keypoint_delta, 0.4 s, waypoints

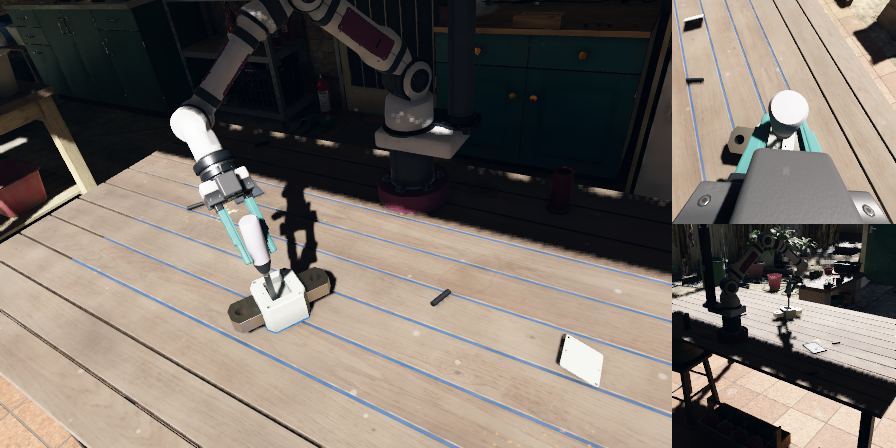R -198 483 608, 35 76 -54, -85 2 -52, 33. Camera 650, -8 59 80, 99 14 0

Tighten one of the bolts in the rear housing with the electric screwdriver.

R502508499470502483526501518
